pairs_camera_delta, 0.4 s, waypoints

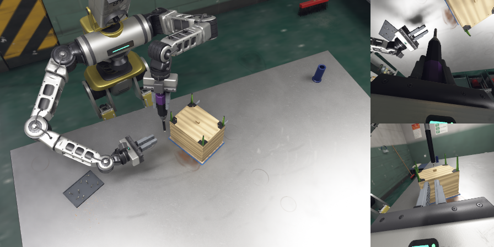R -131 64 1416, 83 -44 36, 56 65 -51, 12. L -85 -65 1254, -2 79 61, 99 9 -9, 34. Base. Camera 2148, -1 -57 -82

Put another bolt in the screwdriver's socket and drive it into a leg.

R: position x=-48 y=+24 z=+8 rotation rx=-16.7 ry=-9.8 rz=-8.2 grip=+3 | L: position x=+107 y=+3 z=+7 rotation rx=-0.1 ry=+0.0 rz=+0.0 grip=-10 | base forward=+0 left=+0 turn_left=+0.0
